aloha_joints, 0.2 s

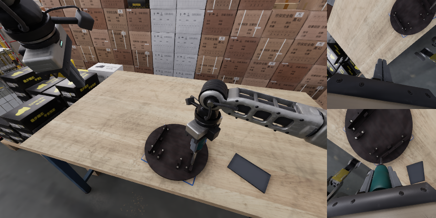R joints 76 25 -82 103 -103 94 28, 408 -52 187, 1 0 -100, 75 -66 0, 36. L joints 119 71 -87 124 -85 101 -12, 385 297 407, 37 8 -93, -83 -42 -37, 0. Torso joints 450. Base. Head 11 40. Camera 124 16 572, 75 15 -64, 19 -98 0
[2.074, 1.245, -1.523, 2.171, -1.488, 1.754, -0.203, 0.00, 1.320, 0.430, -1.431, 1.790, -1.793, 1.648, 0.484, 0.33, 0.450, 0.000, 0.000, 0.000, 0.191, 0.698]

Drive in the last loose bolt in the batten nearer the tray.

[2.074, 1.246, -1.523, 2.172, -1.488, 1.754, -0.203, 0.05, 1.315, 0.431, -1.434, 1.788, -1.799, 1.642, 0.483, 0.24, 0.450, 0.000, 0.000, 0.000, 0.191, 0.698]
